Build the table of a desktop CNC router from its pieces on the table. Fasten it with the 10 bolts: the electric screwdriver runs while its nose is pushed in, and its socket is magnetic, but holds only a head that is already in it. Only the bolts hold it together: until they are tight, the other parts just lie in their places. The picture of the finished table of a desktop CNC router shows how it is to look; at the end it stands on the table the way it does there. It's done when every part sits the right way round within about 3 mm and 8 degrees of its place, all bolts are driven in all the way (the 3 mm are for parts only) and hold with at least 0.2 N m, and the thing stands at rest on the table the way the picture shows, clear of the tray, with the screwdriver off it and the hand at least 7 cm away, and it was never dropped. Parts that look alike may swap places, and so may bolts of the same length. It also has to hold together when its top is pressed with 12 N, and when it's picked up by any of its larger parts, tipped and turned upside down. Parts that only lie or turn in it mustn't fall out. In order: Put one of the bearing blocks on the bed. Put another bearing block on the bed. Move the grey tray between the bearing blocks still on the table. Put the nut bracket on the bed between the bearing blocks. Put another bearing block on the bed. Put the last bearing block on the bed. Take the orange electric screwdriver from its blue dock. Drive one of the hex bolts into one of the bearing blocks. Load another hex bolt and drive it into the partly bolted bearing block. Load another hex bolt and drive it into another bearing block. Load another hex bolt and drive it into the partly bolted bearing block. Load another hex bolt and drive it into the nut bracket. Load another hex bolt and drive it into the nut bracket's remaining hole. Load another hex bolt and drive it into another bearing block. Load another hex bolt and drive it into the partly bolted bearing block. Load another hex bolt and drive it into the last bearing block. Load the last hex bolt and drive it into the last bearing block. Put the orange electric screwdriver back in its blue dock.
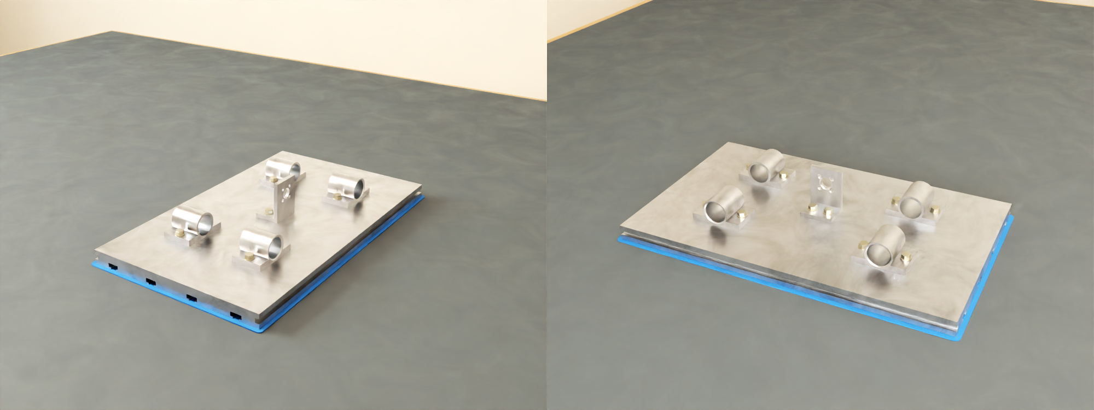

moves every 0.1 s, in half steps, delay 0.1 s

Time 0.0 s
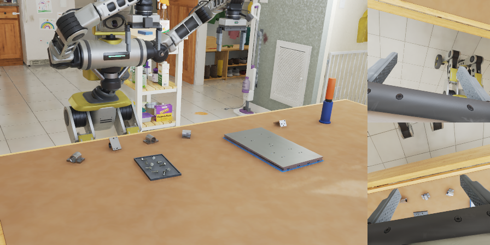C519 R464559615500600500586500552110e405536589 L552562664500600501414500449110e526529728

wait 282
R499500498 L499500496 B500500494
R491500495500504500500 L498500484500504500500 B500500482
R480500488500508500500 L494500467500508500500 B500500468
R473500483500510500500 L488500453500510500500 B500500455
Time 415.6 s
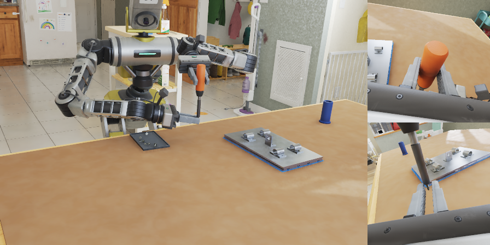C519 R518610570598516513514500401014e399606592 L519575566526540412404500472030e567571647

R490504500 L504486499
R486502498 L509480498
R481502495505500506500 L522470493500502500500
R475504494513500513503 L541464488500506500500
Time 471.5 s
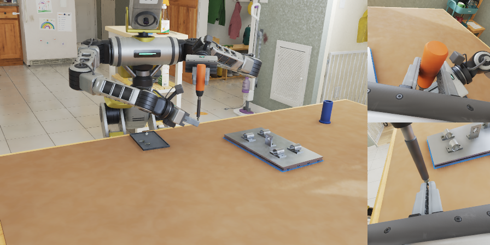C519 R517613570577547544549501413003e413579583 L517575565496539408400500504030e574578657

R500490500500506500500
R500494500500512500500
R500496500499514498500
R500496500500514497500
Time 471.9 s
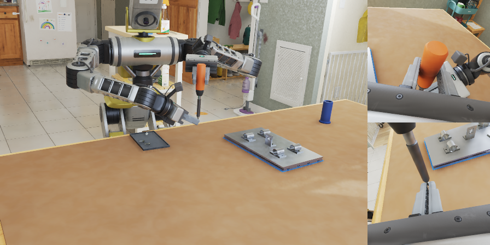C519 R517611570579547539544501410003e411578583 L517574565496539408400500504030e574578657

R499498498502512499500
R498500501500512500500 L500500500
R498500501500508500500
R500498500
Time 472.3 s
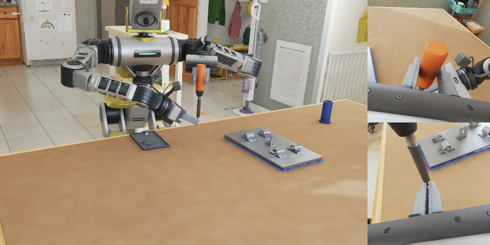C519 R517611570583547531535501406003e407577583 L517575565496540408400500505030e574578657

hold
hold
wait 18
R500500500500500500514
R500500500500500500511
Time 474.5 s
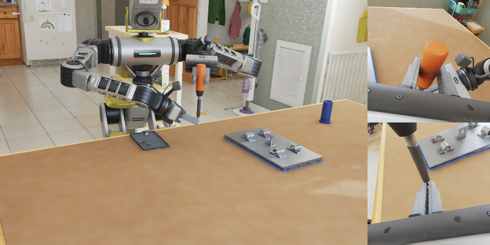C519 R517611570583547531535501406003e406577583 L517575565496539408400500504030e574578657

hold
hold
hold
R497500500 L500496500
R494500499 L501494502
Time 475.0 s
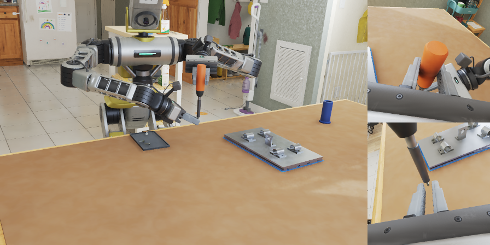C519 R517611570583547531535501406014e406577583 L517575565496539408400500504030e574578657

R490500497 L507488499
R486500496 L513482494
R478498492499502508500 L529478485
R467498488497502518496 L547478473
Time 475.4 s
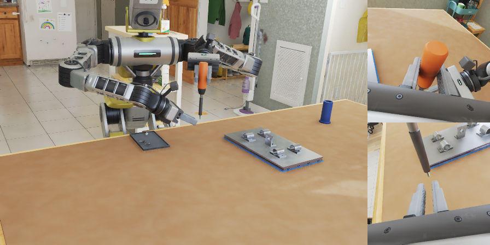C519 R514611569582547531535501406014e405577583 L520572564496539408400500504030e574577657

R457498481495504529500 L567482462499498498500
R447500476494506538500 L580490456
R436500474492508547500 L588496453500498500500
R426504475491510553500 L591504453
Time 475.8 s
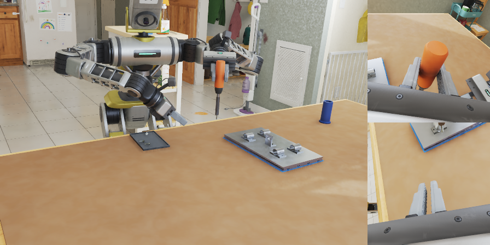C519 R504611565570567526530505405009e402567583 L535569556497539408400500503030e576575660

R423508474490510554500 L589508454498496501500
R422512476488510553500 L588512456
R422518476486512552500 L586516454
R426526477486512552500 L588518456499498498500e494494489
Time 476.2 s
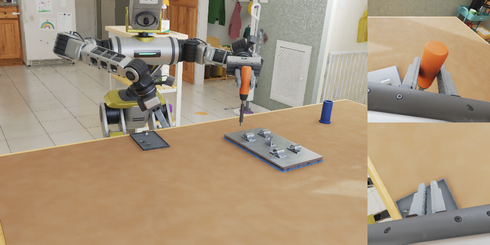C519 R487613559539591514519507402009e402553584 L555572545498539408400499502030e576576661

R437534479486512550500 L589522457
R450538479488510543500 L588528456500498500500
R465538485489508532500 L580536456502496499500
R478532489493506521500 L570538459
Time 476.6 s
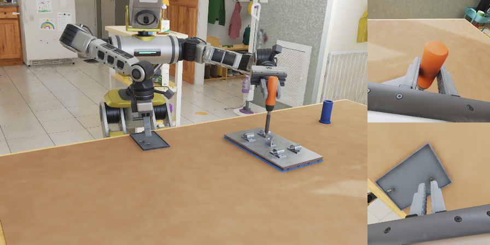C519 R474621554507600503509502400009e408546586 L574577536499539408400500500030e574576657

R490522497496502511500 L553538470500498500500
R498514501 L537536478
R500506503 L518526488
L505518493
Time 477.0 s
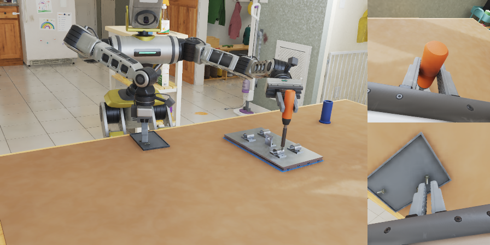C519 R472625553500600500507500400009e412547586 L585585530501539408400500499030e569578650

R500500500 L499510498
L497504500
L499504498
L499504498
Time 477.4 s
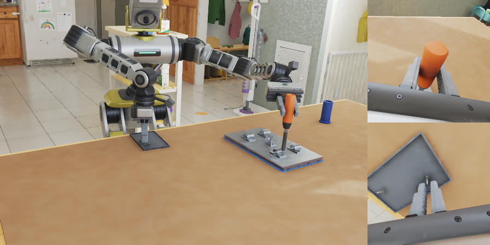C519 R472625553500600500507500400009e412547586 L585588529501539408400500499030e568579649

L497504500
L498506501
hold
L498506501
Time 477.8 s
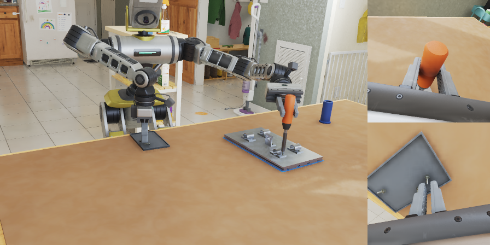C519 R472625553500600500508500400009e412547586 L585588529501539408400500499030e568579649

hold
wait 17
L500504500
L500500500
hold
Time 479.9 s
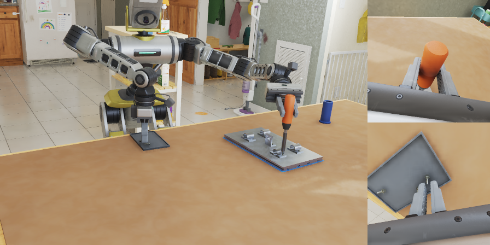C519 R472625553500600500508500400009e412547586 L585588529501538408400500499030e568579649

hold
L499498498
L499502498
hold
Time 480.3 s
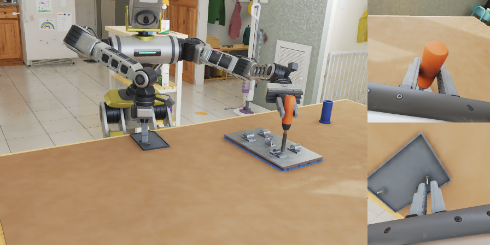C519 R472625553500600500508500400009e412547586 L585589529501539408400500499030e567579649

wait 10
L500500500
hold
hold
hold
hold
hold
hold
hold
hold
hold
R500502500
R498506501500502500500 L498502501
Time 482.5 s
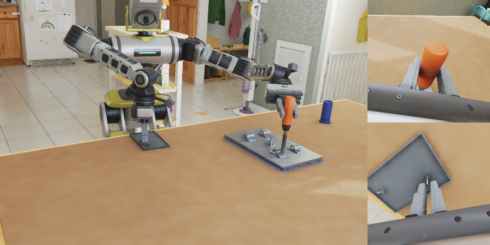C519 R472625553500600500508500400009e412547586 L585589529501539408400500499030e567579649

R497508502 L500508500
R498512501 L500512500
R500512500 L500514500
R503510500 L500520500
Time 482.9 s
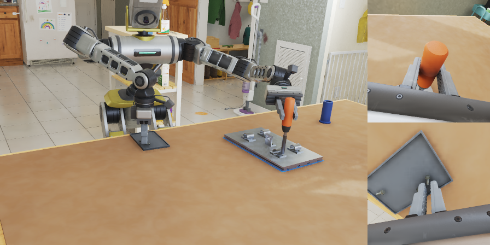C519 R472627554500600500507500400009e412548585 L585590529501539408400500499030e567580649

R503508500 L500526500
R502508499 L500526497
L500526497
hold
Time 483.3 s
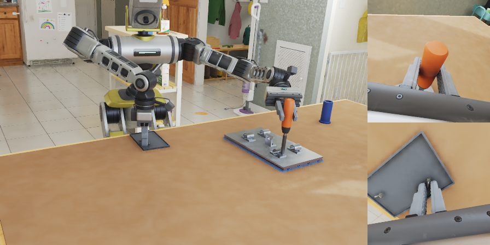C519 R472628554500600500507500400009e412549585 L585591529501538408400500499030e567581649

R502502499500500500491
hold
hold
L500526497
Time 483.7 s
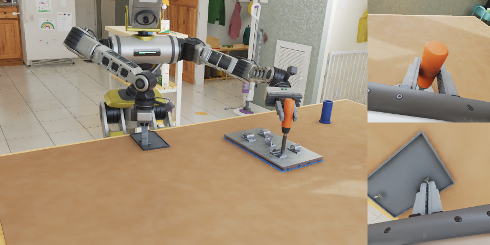C519 R472628554500600500507500400002e412549585 L585592529501538408400500499030e567581649

hold
hold
hold
hold
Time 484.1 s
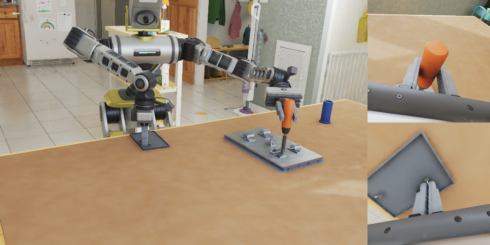C519 R472628554500600500507500400003e412549585 L585592529501538408400500499030e567581649

hold
R500498497
R500494500
R500486500 L500524497
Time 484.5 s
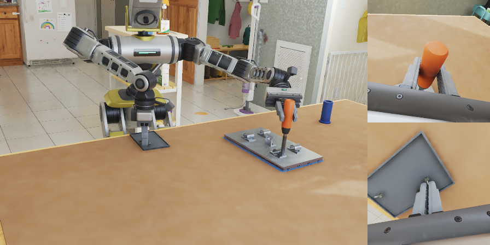C519 R472628554500600500507500400003e412549585 L585592529501539408400500499030e567581649

R503480500
R502480499 L499524498
R502486499 L499526498
R500494497
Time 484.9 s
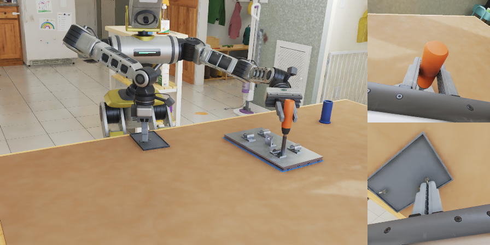C519 R472624554500600500507500400003e412547586 L585592529501538408400500499030e567581649

hold
R502502499
L500524497
hold
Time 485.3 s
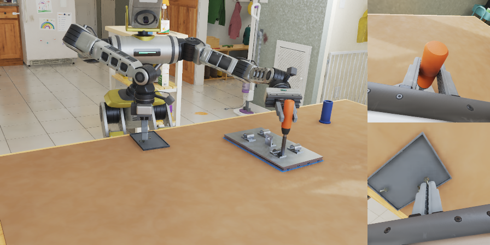C519 R472623554500600500507500400003e411546586 L585592529501538408400500499030e567582649

L500524497
hold
hold
L500524497
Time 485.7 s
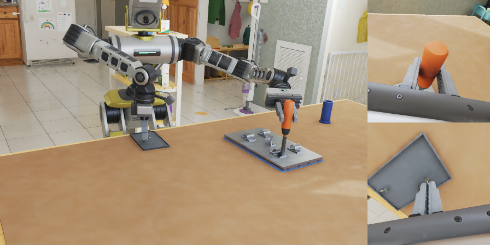C519 R472623554500600500507500400003e411546586 L585593529501538408400500499030e567582649

hold
L500524497
L499526498
hold
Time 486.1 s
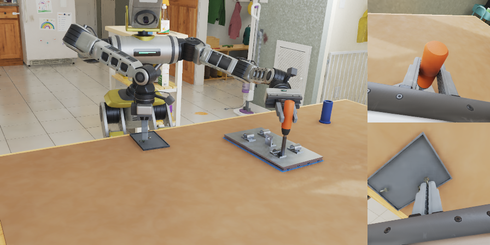C519 R472623554500600500507500400003e411546586 L585593529501538408400500499030e567582649

hold
hold
L499526498
hold
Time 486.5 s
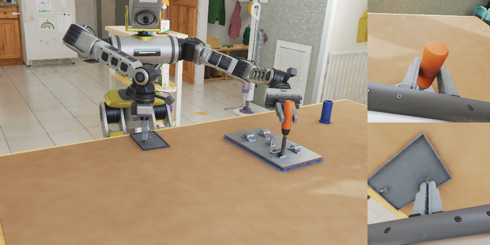C519 R472623554500600500507500400003e411546586 L585593529502538408400500498030e567582649

hold
hold
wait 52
L500524497
L500518500
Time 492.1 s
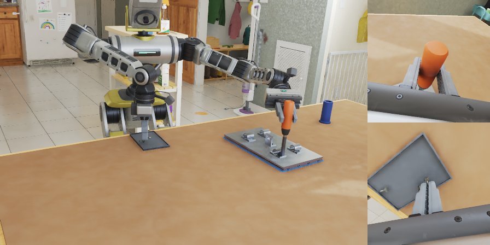C519 R472623554500600500507500400003e411546586 L585593529501538408400500499030e567582649

L500506500
L500488500
L496472501
L489452506500498500500
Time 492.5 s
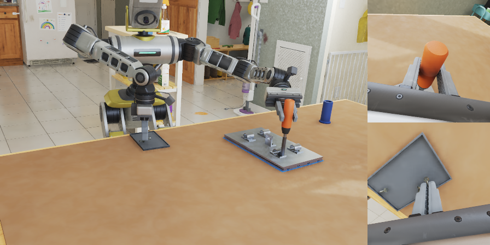C519 R473624554500600500507500400003e411546586 L585592529501539408400500499030e568581649

R501498502500500497500 L474438516498496501500
R510500503501500492500 L454450526501494502500
R522502508501500482500 L436458536500492500500
R537500514502500468500 L424464540500492500500
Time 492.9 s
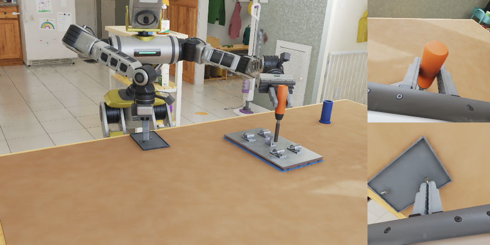C519 R474623554505600500507500400003e411546586 L577580533504539408400500495030e571578653

R549500520503500456500 L420476544500492500500e516494523
R559502522502500448500 L418484545500490500500
R564502526502500442500 L417488546498490501500
R564498526504500441500 L412496547501490502500
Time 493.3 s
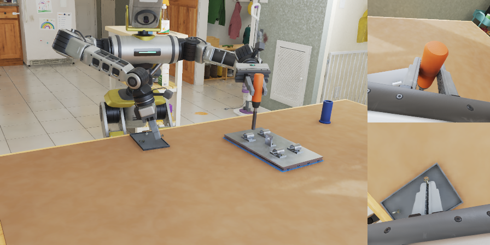C519 R485624559538592502507499400003e402550585 L560575543511539409401500488030e575577658

R566494524504500441500 L412500547501490502500
R566490524504500441500 L413500549500490500500
R563488524502498442500 L415500550500490500500e488500479
R560484524502498442500e481592505 L413502551500490500500
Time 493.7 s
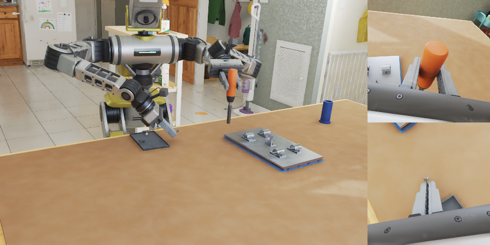C519 R500622564574567505506500400003e394563584 L541575554518539410402500480030e573579657

R559480522503500443500 L415500550500490500500
R556478519502500445500 L422498544500492500500
R551480516503500452500 L438500531501494502500
R543480512503502462500 L459500520501494502500
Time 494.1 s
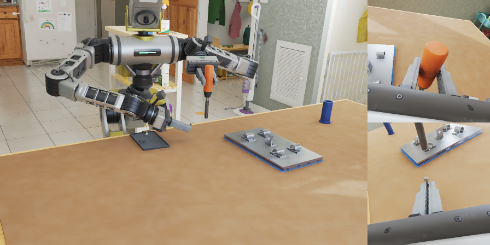C519 R512618569595532506507499400003e392586586 L524575564524538411404500474030e569578650

R533482509503502475500 L476500512
R521490504500500487500
R510494500 L496500501
hold
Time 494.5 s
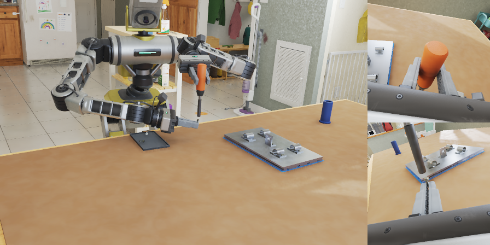C519 R518614570598516506506499400003e396600590 L519575566526539412404499471030e565578646

L500500500
hold
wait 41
R501496502501504502500
R501494504501508502500
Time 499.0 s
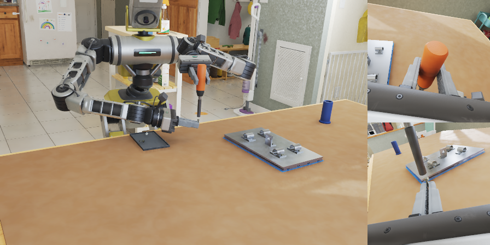C519 R518614570598516506506499400003e396600590 L519575566526539412404500472030e565578646

R500494503501510502500
R498492501500508500500
R498490501
R500490500
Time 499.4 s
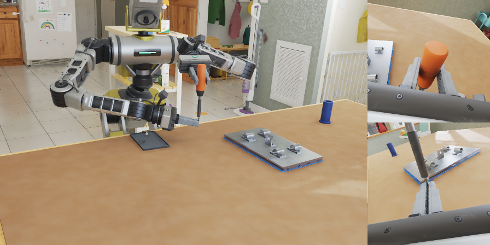C519 R518613570599517500500500400003e395596589 L519575566526539412404500472030e565578646

R502492499500494500500
R502494499500488500500
R500498500500486500500
R498498501500486500500
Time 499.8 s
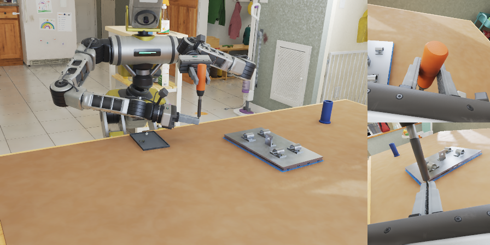C519 R518611570598517504504500400003e395596589 L519575566526538411404500472030e565578646

R500498500500488500500 L498500501502500499500
R500498500500488500500
hold
R500498500
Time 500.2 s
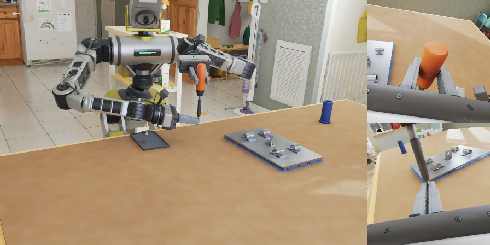C519 R518611570597518514514500401003e398598589 L519575566526538411404500472030e565578646

hold
hold
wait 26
R500498500500500500514
R500498500500500500511
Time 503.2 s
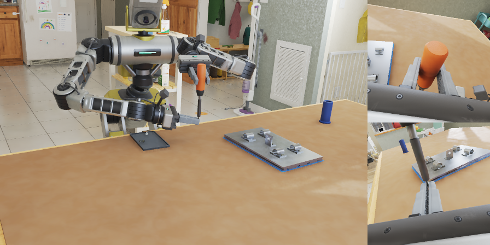C519 R518611570597518515515500401003e398598589 L519575566526538411404500472030e565578646

hold
hold
hold
R496502501 L499496498
R493502501 L500494497
